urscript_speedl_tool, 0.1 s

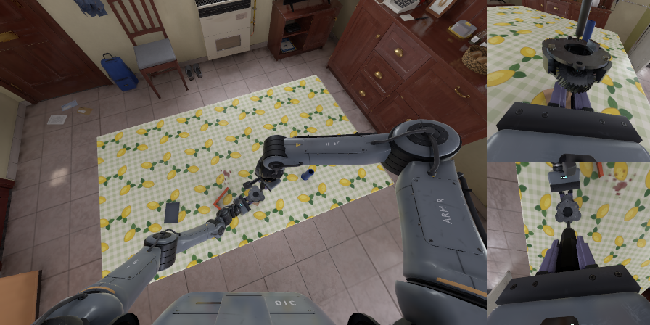R 91 695 174, 1 100 0, -63 0 78, 31. L 65 933 156, 79 28 55, 57 0 -82, 15. Base. Head 0 69. Camera 984, 0 93 36, 100 0 0

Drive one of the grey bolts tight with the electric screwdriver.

speedl(in_tool([0.000, 0.000, 0.000, 0.00, 0.00, 0.00]), a=5) # right
rq_move(254) # right
speedl(in_tool([0.000, 0.000, 0.000, 0.00, 0.00, 0.00]), a=5) # left
rq_move(254) # left
set_base([0.000, 0.000, 0.00])
set_head([0.00, 0.00])
